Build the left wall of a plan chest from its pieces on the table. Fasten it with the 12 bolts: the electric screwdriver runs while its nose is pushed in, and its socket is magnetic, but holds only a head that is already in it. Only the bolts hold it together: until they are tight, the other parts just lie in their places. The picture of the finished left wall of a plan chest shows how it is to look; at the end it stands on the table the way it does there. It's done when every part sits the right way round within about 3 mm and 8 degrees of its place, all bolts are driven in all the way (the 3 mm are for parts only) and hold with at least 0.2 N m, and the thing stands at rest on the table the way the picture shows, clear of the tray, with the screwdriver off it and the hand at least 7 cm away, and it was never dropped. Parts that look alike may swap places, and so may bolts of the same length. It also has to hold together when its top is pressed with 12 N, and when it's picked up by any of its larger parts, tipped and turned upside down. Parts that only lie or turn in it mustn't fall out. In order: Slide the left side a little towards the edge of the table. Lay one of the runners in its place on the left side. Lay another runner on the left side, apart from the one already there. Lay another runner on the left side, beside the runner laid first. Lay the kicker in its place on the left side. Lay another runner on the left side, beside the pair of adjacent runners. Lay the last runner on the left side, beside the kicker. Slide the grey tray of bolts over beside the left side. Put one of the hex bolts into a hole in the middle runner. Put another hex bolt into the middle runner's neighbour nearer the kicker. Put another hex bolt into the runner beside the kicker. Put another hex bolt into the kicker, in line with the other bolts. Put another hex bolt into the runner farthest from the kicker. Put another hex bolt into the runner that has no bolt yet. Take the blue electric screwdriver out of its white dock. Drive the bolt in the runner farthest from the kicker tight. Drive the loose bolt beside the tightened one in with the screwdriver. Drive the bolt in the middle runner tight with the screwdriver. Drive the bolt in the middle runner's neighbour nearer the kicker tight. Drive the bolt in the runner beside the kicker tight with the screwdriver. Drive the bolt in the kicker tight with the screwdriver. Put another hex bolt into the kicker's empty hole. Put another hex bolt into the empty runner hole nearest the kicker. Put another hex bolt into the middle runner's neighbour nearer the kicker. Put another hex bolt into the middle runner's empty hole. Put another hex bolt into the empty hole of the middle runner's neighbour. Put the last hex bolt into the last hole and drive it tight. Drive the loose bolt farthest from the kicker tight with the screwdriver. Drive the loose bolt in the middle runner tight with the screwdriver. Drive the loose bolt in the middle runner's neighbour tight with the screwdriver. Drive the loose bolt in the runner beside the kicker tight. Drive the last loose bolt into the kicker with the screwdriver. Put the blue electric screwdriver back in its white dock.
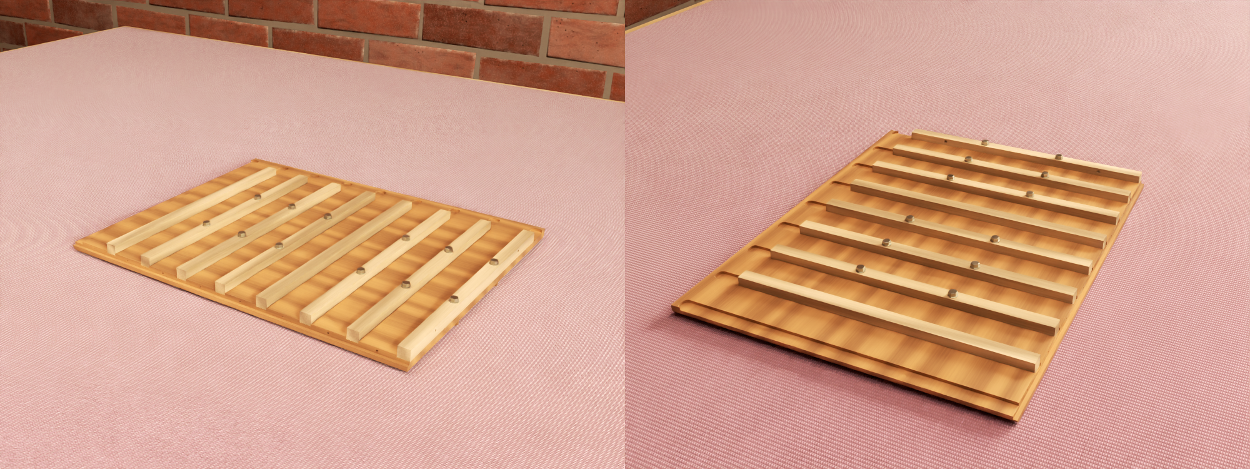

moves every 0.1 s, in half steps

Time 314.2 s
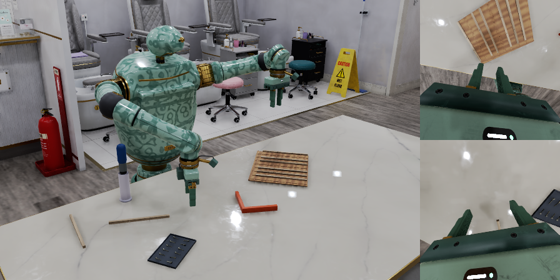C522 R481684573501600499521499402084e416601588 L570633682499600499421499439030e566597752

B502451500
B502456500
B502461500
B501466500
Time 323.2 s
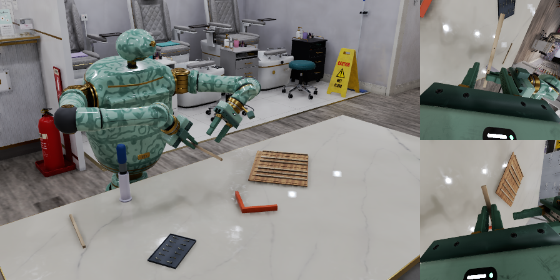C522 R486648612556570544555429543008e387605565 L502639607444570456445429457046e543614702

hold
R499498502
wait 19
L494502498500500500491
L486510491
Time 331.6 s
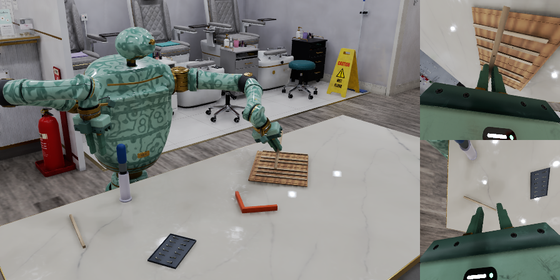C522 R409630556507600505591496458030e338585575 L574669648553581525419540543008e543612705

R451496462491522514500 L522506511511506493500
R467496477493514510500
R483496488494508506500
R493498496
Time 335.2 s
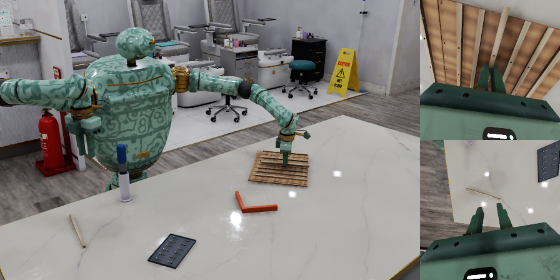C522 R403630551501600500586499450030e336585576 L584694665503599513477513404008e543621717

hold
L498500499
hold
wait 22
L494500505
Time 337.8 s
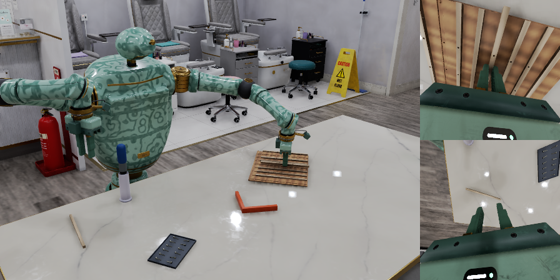C522 R403630551501600500586499450030e336585576 L584694665503599513477514404008e543621717

L487502507
L490506505
L496508501
L498508499
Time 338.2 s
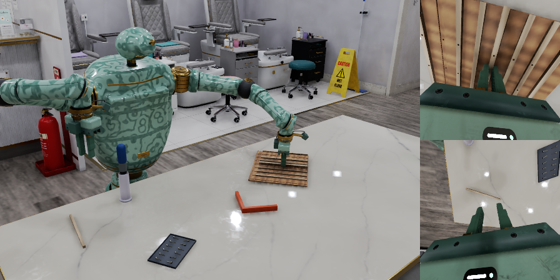C522 R403630551501600500586499450030e336585576 L582696666503599513477514404008e543621718

L499504497
L499502497
L497500497
L497500497e504494499
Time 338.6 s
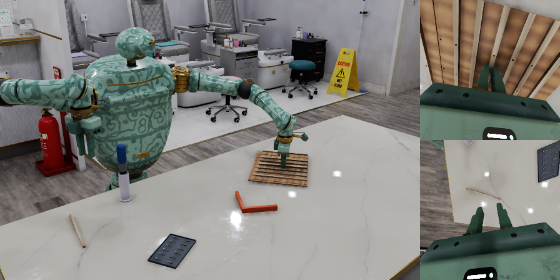C522 R403630551501600500586499450030e336585576 L582697665503599513477514404008e543622717

Re501498503 L499500497
hold
L499500497
L498500499496500499500
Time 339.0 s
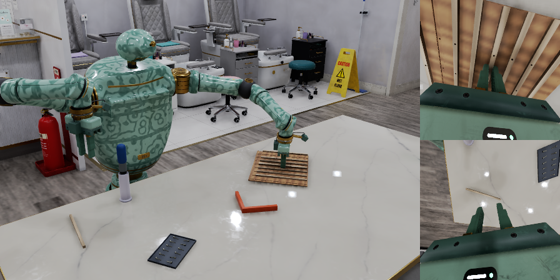C522 R403630551501600500586499450030e336585576 L582696665503599513477514404008e544621717

R498500499 L497502501494500500500
L499502502493500502500
L503502503493500502500
L506502502494500500500
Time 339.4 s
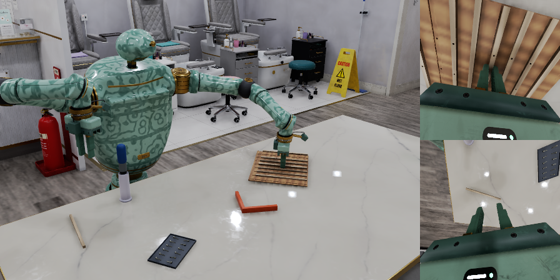C522 R403630551501600500586499450030e336585576 L581697665502600508477509403008e544621720

L504502501494500500500
L501504503491500501500
L501506503491500501500
L501506504493498502500
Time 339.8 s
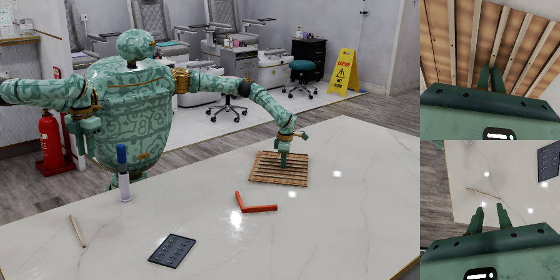C522 R403630551501600500586499450030e336585576 L582697665501600502476502403008e544621722

L501508504494498500500
hold
L501508504500500500500
hold
hold
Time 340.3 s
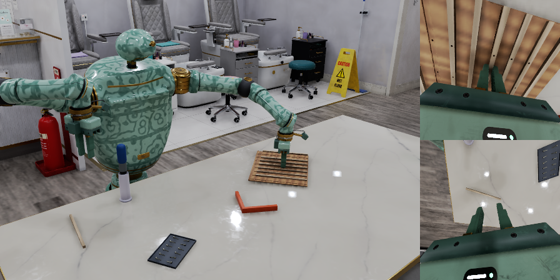C522 R403630551501600500586499450030e336585576 L582697665500600499477499403008e543621724

hold
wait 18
L500502506509500499500
L500494506518498495500
L498492506520498496500
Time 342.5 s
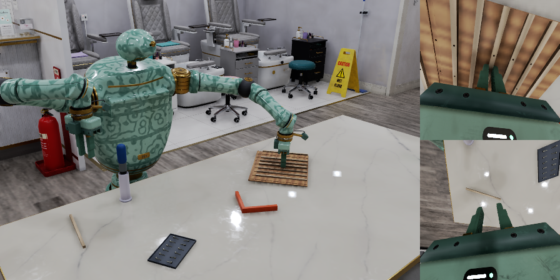C522 R403630551501600500586499450030e336585576 L582696666502600505477505403008e544621722

L499490504516500497500
L499494504509500497500
L500498500504500499500
hold
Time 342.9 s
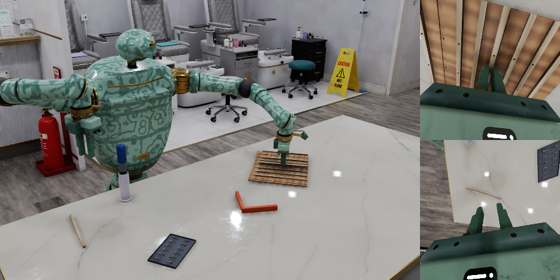C522 R403630551501600500586499450030e336585576 L582695666503599513478513403008e544620719

hold
hold
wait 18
L500502500
L502506501
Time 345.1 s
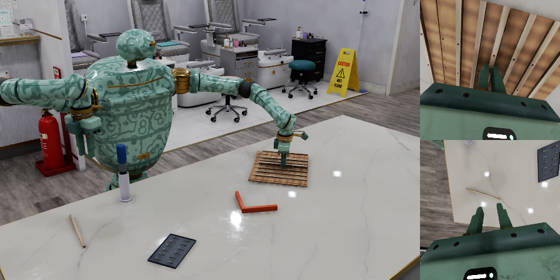C522 R403630551501600500586499450030e336585576 L582696666503599513477513404008e544621718

L500506500499500497500
L499504497
hold
L499502496500500500500
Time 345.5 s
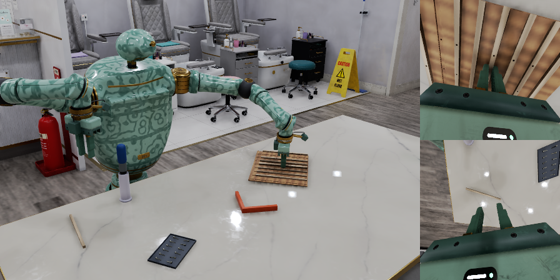C522 R403630551501600500586499450030e336585576 L582697666504599513478513403008e544621718

hold
L499502496
L497502495
hold
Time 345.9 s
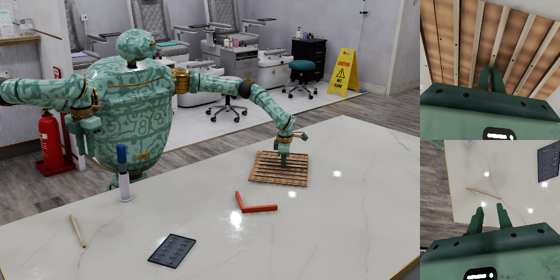C522 R403630551501600500586499450030e336585576 L582697666504599513478514404008e544621718

L495504496496500501500
L497504497493500502500
L499502497493500502500
L501502498493500502500
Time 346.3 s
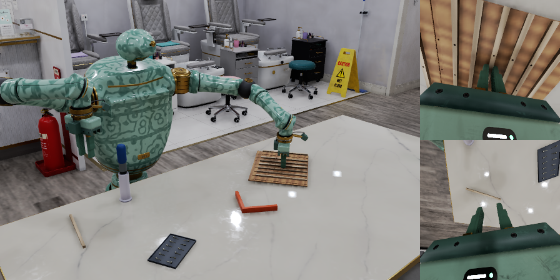C522 R403630551501600500586499450030e336585576 L582697665503600509477510403008e544621719

L503502499493500502500
L503502499491500501500
L501504498491500501500
L501504498491500501500
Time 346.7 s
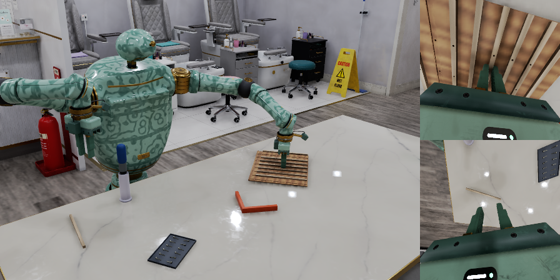C522 R403630551501600500586499450030e336585576 L582697665502600503477503403008e544621722

L498504499491500501500
L498504499493500502500
hold
hold
hold
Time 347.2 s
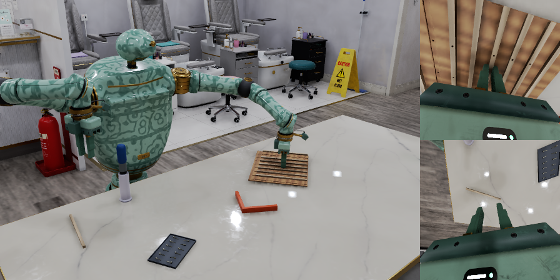C522 R403630551501600500586499450030e336585576 L582697665501600499477500403008e543622724

hold
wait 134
R499502497500504500504
R493518487500520500500 L498500499
R489536476500540500500 L498498499500500500514
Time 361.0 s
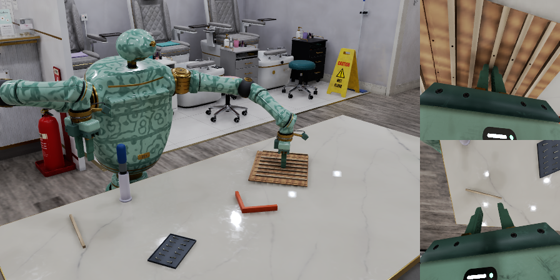C522 R402633549501600500580499441034e336586576 L582697665501600499477500403008e543622724

R482556463500562500500 L498498499500500500512
R478570455500578500500 L498496499
R478576451500584500500 L500490500
R480576450500584500505 L499482502
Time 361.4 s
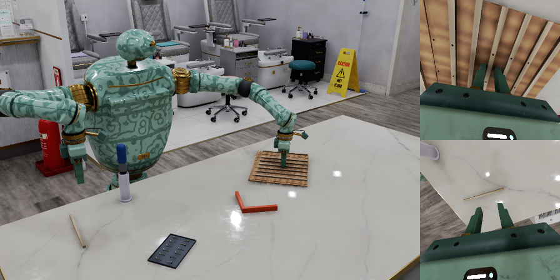C522 R398648539500600500535500406035e335593574 L582696665501600499477499403020e543621724

R480572450498584499500 L499470504
R478570449498586499500 L497460501
R476572450498586499500 L492458500
R476574450498584499504e511524491 L482456498
